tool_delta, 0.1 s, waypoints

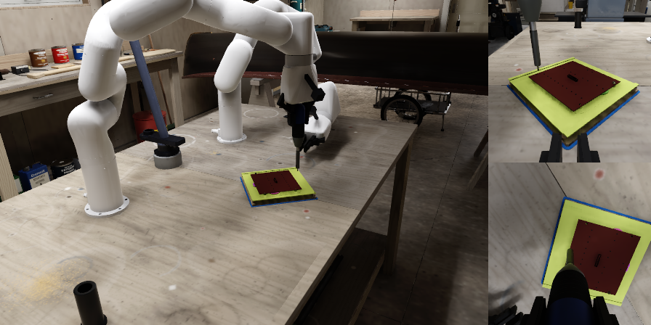R 144 324 1083, 0 100 0, -90 0 -43, 36. L 192 482 1265, -51 25 -83, -85 0 52, 12. Camera 555, -2 39 92, 100 4 0

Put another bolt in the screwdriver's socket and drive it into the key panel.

R514515497500500500484 L503500496500505500500
